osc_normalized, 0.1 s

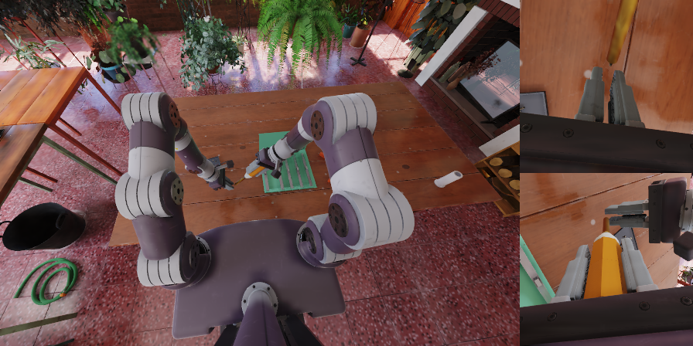R 373 -24 950, 0 65 -76, 1 76 65, 35. L 372 88 842, -1 -41 -91, -100 0 1, 12. Base. Camera 9 -8 1571, 49 -6 -87, -12 -99 0

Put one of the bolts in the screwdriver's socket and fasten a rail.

[-0.001, -0.004, 0.004, 0.000, 0.000, 0.000, 0.46, 0.000, 0.000, 0.000, 0.000, 0.000, 0.000, 0.74, 0.000, 0.000, 0.000]
